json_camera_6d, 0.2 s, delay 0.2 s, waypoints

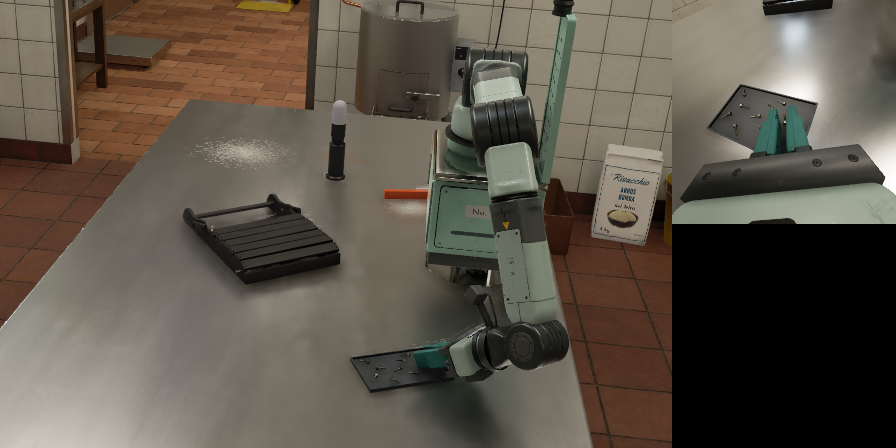R 150 220 1567, -67 19 72, 67 -28 69, 13. Camera 874, 6 -90 -42
{"arm": {"position": [0.150, 0.220, 1.567], "rotation": [-0.332, -0.941, -0.060, 0.667, -0.279, 0.690], "gripper": 0.013}}

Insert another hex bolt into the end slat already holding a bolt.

{"arm": {"position": [0.150, 0.221, 1.567], "rotation": [-0.332, -0.941, -0.060, 0.667, -0.280, 0.690], "gripper": 0.009}}
